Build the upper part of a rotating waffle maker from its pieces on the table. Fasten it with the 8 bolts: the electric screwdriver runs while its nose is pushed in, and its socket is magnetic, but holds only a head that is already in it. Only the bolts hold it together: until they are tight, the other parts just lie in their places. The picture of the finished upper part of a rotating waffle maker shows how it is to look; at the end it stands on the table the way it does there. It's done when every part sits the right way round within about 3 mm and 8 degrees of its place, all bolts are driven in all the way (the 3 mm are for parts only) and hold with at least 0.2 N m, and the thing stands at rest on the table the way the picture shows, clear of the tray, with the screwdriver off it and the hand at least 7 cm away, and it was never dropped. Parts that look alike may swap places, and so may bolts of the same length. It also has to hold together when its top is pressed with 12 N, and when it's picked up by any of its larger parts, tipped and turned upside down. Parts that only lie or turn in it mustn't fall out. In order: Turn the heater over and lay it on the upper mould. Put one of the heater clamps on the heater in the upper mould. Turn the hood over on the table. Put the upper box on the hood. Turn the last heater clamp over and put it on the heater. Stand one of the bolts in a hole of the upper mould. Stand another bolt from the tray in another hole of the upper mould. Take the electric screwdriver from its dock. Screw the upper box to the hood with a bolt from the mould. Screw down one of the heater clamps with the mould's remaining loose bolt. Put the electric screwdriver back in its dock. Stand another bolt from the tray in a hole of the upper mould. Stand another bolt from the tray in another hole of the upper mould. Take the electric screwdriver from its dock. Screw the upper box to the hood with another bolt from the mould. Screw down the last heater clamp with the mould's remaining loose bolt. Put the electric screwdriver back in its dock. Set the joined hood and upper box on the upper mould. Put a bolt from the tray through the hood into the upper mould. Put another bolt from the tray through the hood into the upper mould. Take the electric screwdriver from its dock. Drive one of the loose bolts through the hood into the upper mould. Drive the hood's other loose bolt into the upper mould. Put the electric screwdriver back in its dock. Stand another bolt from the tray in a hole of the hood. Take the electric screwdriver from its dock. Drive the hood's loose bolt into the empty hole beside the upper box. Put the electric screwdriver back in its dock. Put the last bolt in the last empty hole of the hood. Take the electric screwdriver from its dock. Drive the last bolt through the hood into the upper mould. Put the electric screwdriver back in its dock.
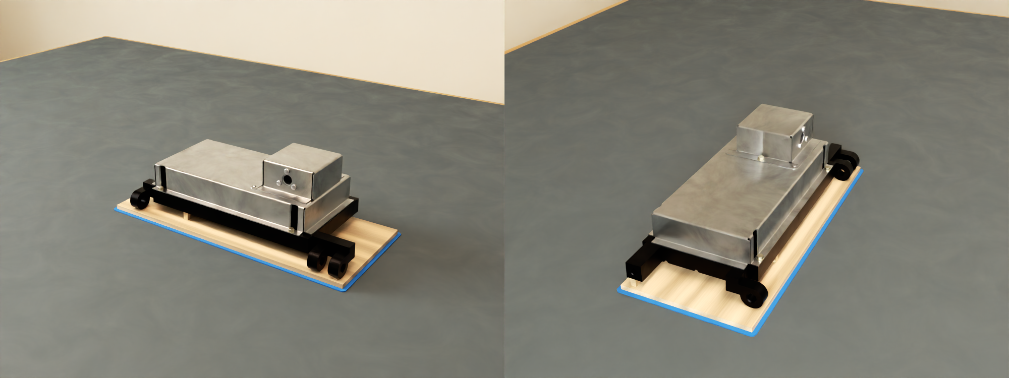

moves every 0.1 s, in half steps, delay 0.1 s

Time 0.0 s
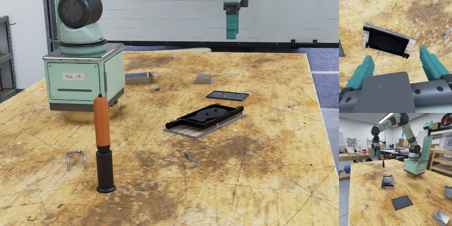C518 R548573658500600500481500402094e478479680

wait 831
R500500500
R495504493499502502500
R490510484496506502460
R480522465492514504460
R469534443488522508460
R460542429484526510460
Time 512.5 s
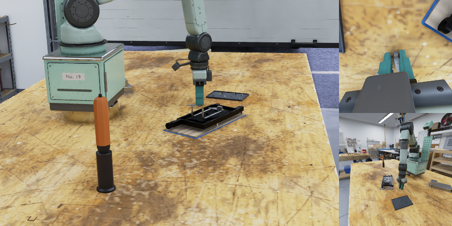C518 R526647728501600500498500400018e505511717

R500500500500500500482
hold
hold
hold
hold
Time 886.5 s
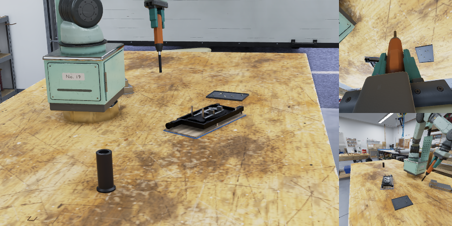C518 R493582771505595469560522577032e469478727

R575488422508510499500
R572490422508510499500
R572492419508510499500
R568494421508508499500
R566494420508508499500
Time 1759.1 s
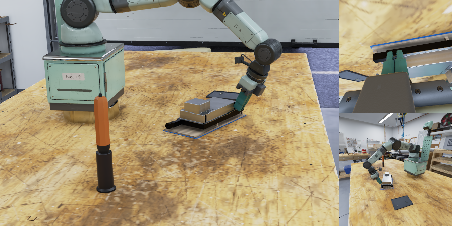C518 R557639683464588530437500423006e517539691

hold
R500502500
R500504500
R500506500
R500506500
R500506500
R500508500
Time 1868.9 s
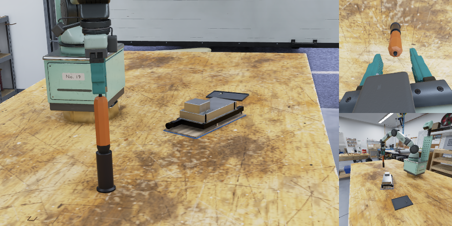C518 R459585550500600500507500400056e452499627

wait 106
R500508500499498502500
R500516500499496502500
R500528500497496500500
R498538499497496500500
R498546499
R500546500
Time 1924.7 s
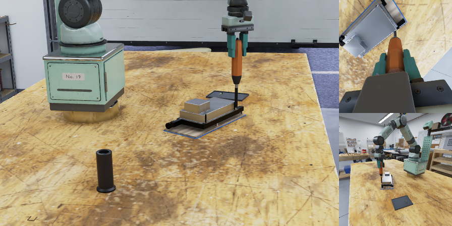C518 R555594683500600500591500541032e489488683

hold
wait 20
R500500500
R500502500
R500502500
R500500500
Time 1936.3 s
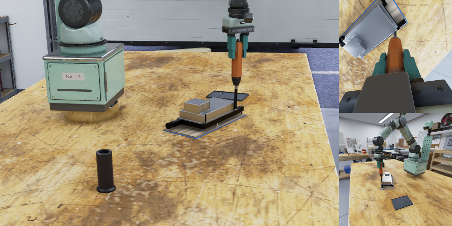C518 R555595683499600501591501541032e490488682

hold
hold
R497500500
hold
hold
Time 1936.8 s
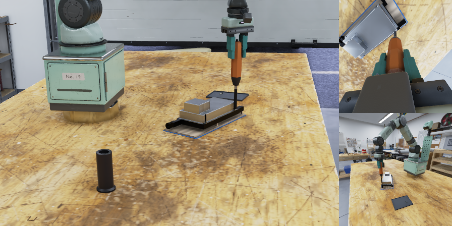C518 R555595683500600501591500541032e489488682

hold
R502500501
R503500503
R505500504
hold
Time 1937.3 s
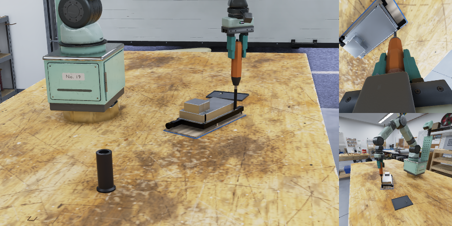C518 R555595683499600500591501541032e490488682

hold
hold
hold
hold
hold
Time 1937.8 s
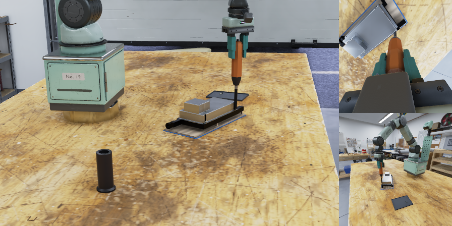C518 R555595683499600500591501541032e490488682

R497500497
R495500496
hold
hold
hold
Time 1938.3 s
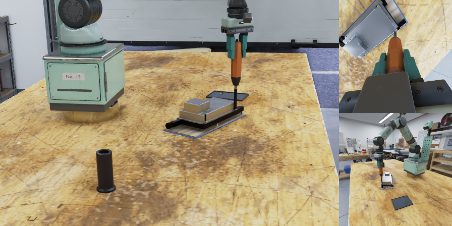C518 R555595683499600501591500541032e489488682

hold
hold
hold
R502500501
R503502503
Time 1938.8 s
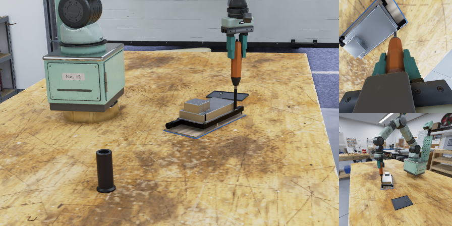C518 R555595683499600501591500541032e489488682

hold
hold
R502500501
hold
hold
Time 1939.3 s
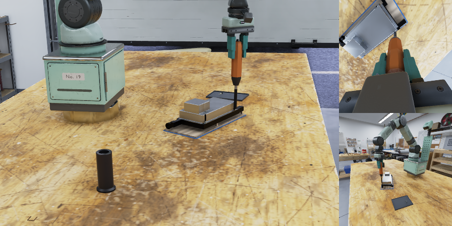C518 R555595683499600500591501541032e490488682

hold
R498500499
R496500499
R494500498
R494500498
hold
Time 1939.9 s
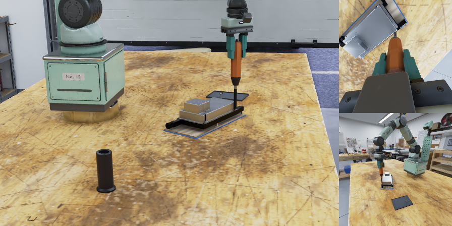C518 R555595683500600501591500541032e489488682

hold
hold
hold
hold
hold
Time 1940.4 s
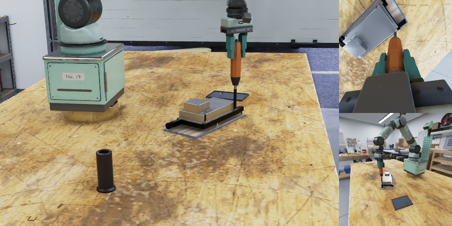C518 R554594683500600500591500541032e489487682

hold
hold
hold
R500500500
hold
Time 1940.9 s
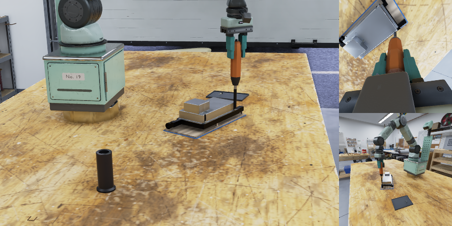C518 R554594683500600501591500541032e489488682

hold
hold
hold
hold
hold
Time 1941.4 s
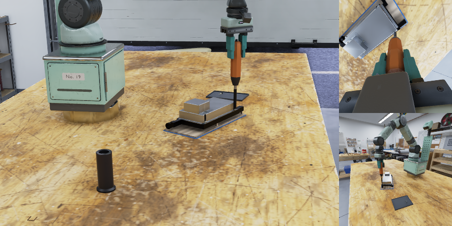C518 R555595683500600501591500541032e489488682

hold
hold
hold
hold
hold
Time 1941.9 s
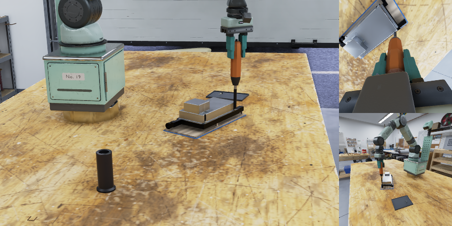C518 R555595683500600501591500541032e489488682

hold
hold
hold
hold
hold
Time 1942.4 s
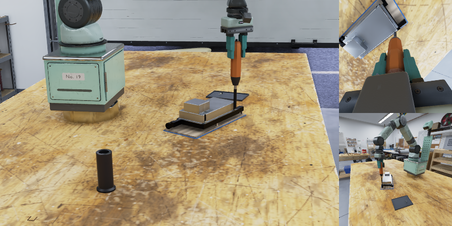C518 R555595683500600501591500541032e489488682

hold
hold
hold
hold
hold
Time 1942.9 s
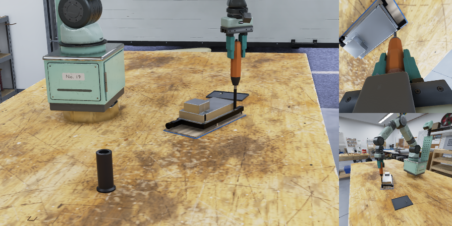C518 R555594683500600501591500541032e489488682

hold
hold
hold
hold
hold
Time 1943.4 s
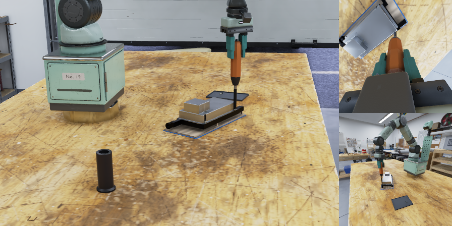C518 R555594683500600501591500541032e489488682

hold
hold
hold
hold
hold
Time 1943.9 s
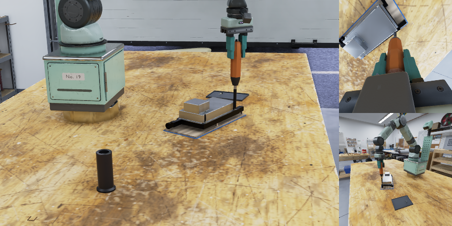C518 R555595683500600501591500541032e489488682

hold
hold
hold
hold
hold
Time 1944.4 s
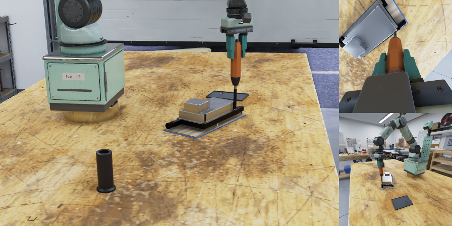C518 R555595683500600502591500541032e489488682

hold
hold
hold
hold
R500498500
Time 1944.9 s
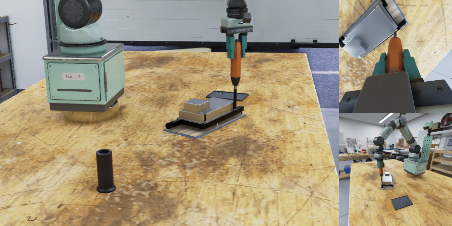C518 R555595683500600501591500541032e489488682

R502496501
R500494503
R499492502
R500486500
R500480500
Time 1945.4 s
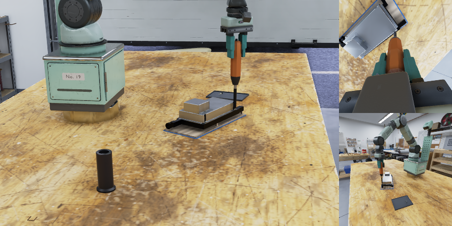C518 R555594683499600501591501541032e489487682

R500472500
R500464500
R503462500
R503470500
R502480501
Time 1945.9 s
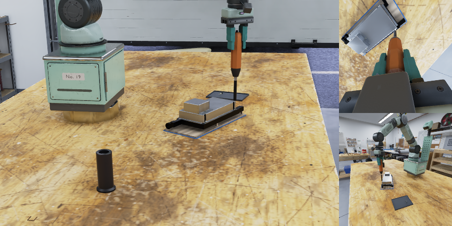C518 R555585683499600501591501541032e486485683

hold
hold
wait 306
R498496499500498500500
R498496499500494500500
R500496500500488500500
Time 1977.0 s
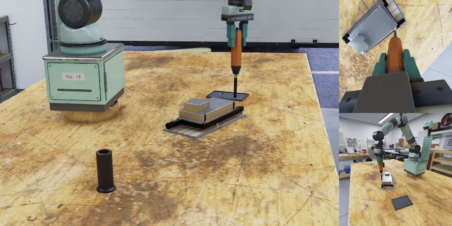C518 R555585683499600501590501543032e485484683

R502496501500478500500
R500498500500470500500
R500498500500466500500
R500498500500462500500
R500496500500462500500
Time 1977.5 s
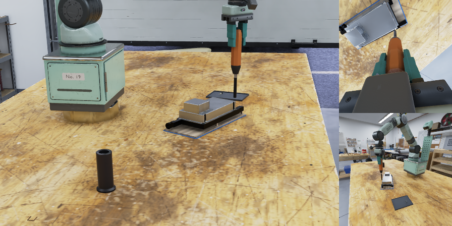C518 R555585683499600500576501565032e485485681

R500498500500462500500
R500498500500462500500
R500496500500462500500
R500496500500464500500
R500498503500462500500
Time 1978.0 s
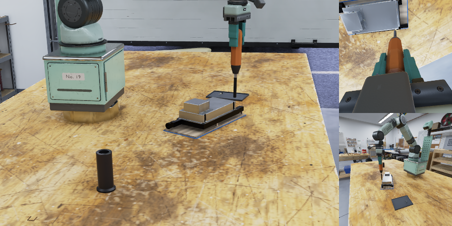C518 R555584683499600499549501587032e485485678

R500498503500462500500
R500498500500464500500
R500498500500466500500
R502500501500470500500
R502500501500476500500
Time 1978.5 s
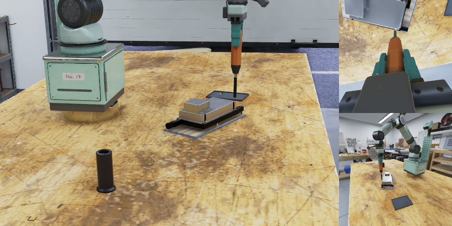C518 R555585684499600499521501598032e485486675

R500498500500486500500
R500496500500492500500
hold
hold
hold
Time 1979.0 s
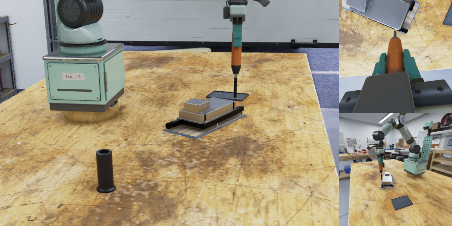C518 R555585684499600499512501599032e485486675

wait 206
R501498498502500501500
R505500497503500503500
R509502492505500504500
R515502489506500505500
R516502487506500508500
R516502487508500509500
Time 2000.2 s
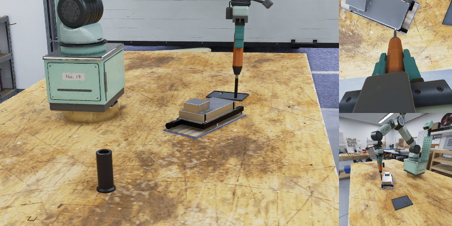C518 R557585682496600503512498599032e488490672

R516504487508500509500
R516504484508500506500e519532474
R513508487508500506500
R510514490506502505500e516532474
R505522497505500504500
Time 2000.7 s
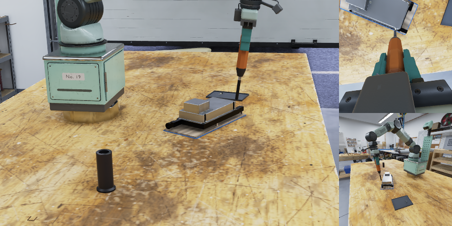C518 R561588678488599510512491599032e493498666

R501528496503500503500e511526478
R497526500503500503500
R497522500
R499512502
hold
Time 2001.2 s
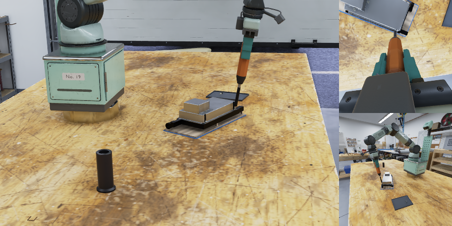C518 R561594678487598512513489599032e495503663

hold
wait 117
R499498502502500501500
hold
R499496502502500501500
hold
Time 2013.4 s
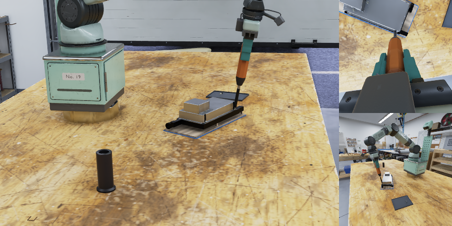C518 R561594678486598513513489599032e495503662

hold
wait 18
R500498500498500499500
hold
hold
hold
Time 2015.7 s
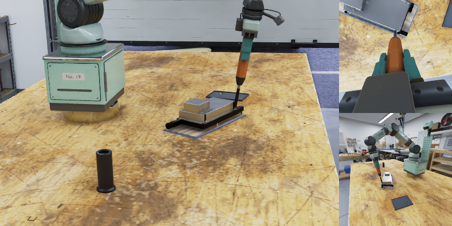C518 R561594678487598512513489599032e495502663

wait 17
R500500500
R500502500
R500502500
R500500500
R500500500
hold
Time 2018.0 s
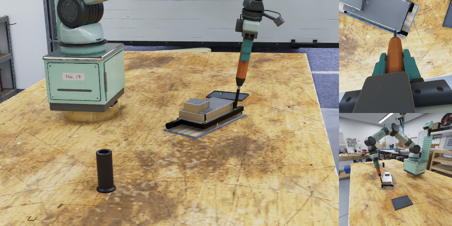C518 R561595678487598512513489599032e495503663

R499500502
hold
R500500500
hold
R501500498
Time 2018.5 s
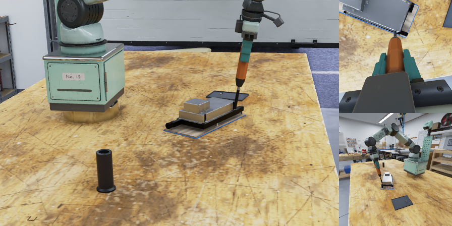C518 R561596679486598512513489599032e495503663

hold
R500498500
hold
hold
hold
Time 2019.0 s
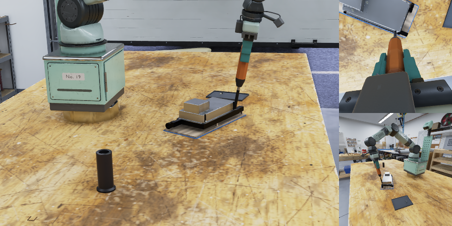C518 R561596679486598512513489599032e495503663

hold
hold
hold
hold
R501496498
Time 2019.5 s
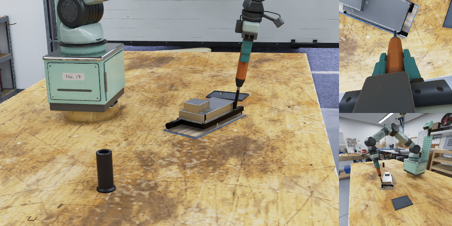C518 R561596679486598512513489599032e495503663

R501494498
R501490498
R503486497
R505478497
R505468497
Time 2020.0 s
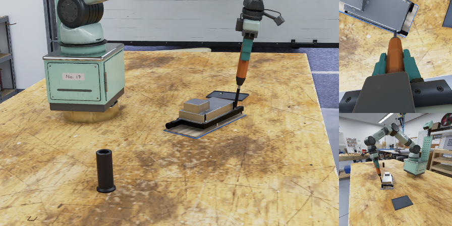C518 R561593678487598512513489599032e495502663

R504462498
R503464497
R503472497
R501484498
hold
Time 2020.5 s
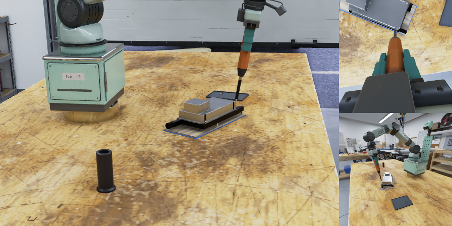C518 R562586677487598512513489599032e494500663

R500498500
hold
hold
hold
hold
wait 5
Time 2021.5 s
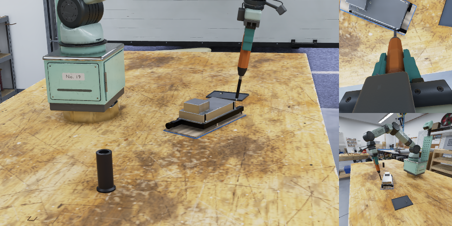C518 R562586677487598512513489599032e494500663

hold
hold
hold
hold
hold
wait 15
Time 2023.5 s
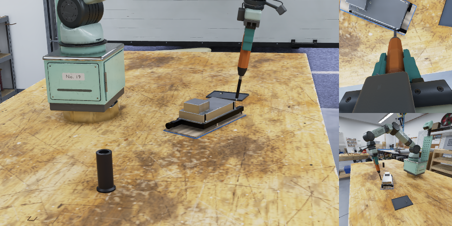C518 R562586677487598512513489599032e494500663

hold
hold
hold
hold
hold
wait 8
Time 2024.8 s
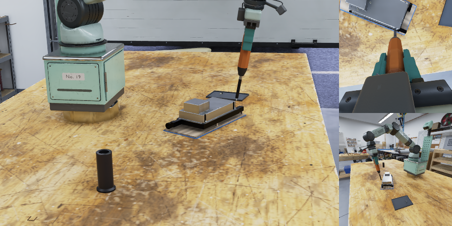C518 R562586677487598512513489599032e494500663

hold
hold
hold
hold
hold
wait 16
